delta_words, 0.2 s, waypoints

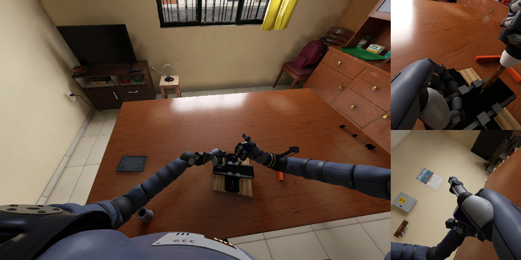R 172 465 262, -87 -24 -43, -43 -5 90, 0, tips 65 96 78, 22 42 84, 5 39 79, -11 37 75, -29 43 74. L 161 641 305, 74 58 -34, -41 0 -91, 3, tips 18 -34 106, 18 -60 108, 6 -43 74, -10 -40 66, -24 -38 60. Base. Head 9 50. Camera 697, 0 77 64, 100 0 0

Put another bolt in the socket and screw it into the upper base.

R right 0 tipaway 0t500499501i500500493m500501494r500500495l500500498 L down 2 near 1 tipaway 0 close 1t500499500i500501500m500500500r500500499l500500500 B500500500 E500500
